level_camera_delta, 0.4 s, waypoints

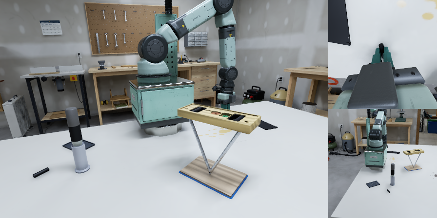R 323 342 950, 0 100 0, -78 -1 -63, 12. Camera 370, -1 30 95, 100 4 0

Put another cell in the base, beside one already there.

R471395404503541501488
